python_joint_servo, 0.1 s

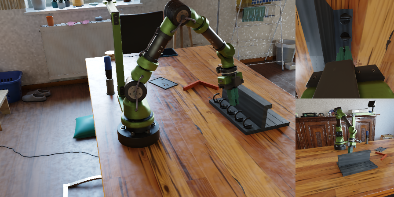R joints 14 26 27 110 -50 54 97, 420 17 844, 14 -21 -97, -96 -26 -9, 6. Camera -171 -1057 1447, 18 88 -44, 97 -22 -4
arm.servo_j([0.236, 0.453, 0.477, 1.918, -0.864, 0.936, 1.690])
arm.gripper.move(0.006)

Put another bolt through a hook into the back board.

arm.servo_j([0.147, 0.515, 0.391, 1.942, -0.999, 0.886, 1.838])
arm.gripper.move(0.000)
